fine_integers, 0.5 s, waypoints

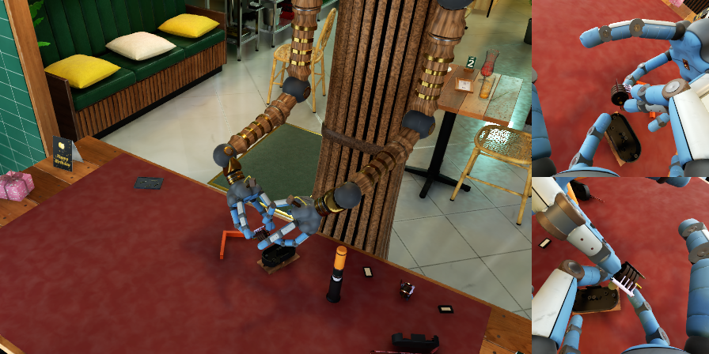R 587 -94 182, 30 72 -63, 43 -69 -58, 37, tips 0 -27 179, 116 0 177, 0 29 179, -116 0 177. L 587 -48 206, 31 -72 -62, -11 -68 73, 51, tips 0 35 179, 146 0 157, 0 -35 179, -146 0 157. Base. Camera 1633 504 1267, -71 -40 -58, -51 86 4
58676,-9416,18157,-22900,-3787,-5894,3731,0,-2747,17869,11568,-14,17677,0,2944,17851,-11570,-14,17676,58735,-4788,20551,22770,327,4157,5116,0,3548,17887,14627,0,15718,-1,-3528,17862,-14628,2,15717,0,0,0

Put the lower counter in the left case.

58700,-9429,18154,-22897,-3789,-5898,2268,0,-1778,17349,11522,-14,17656,1,1449,17143,-11521,-14,17656,59621,-7028,18544,22662,976,3928,5136,0,3445,17889,14594,1,15710,-1,-3567,17876,-14594,2,15709,-15,-19,-2
